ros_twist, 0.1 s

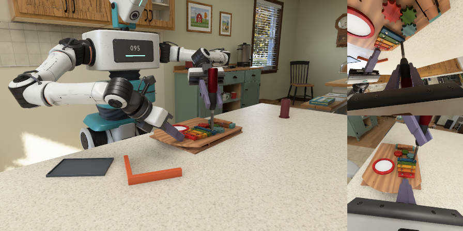R 526 -87 40, 2 77 -64, 100 -2 0, 0. L 570 28 140, 66 -48 -58, 59 81 1, 29. Base. Camera 1026 -543 283, -73 63 -25, 66 75 -2

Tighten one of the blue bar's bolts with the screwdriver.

right_twist: {linear: {x: 0.000, y: 0.000, z: 0.000}, angular: {x: 0.00, y: 0.00, z: 0.00}}
right_gripper: {position: 0.001}
left_twist: {linear: {x: -0.005, y: -0.004, z: -0.001}, angular: {x: 0.00, y: 0.00, z: 0.00}}
left_gripper: {position: 0.000}
cmd_vel: {linear: {x: 0.000, y: 0.000}, angular: {z: 0.00}}
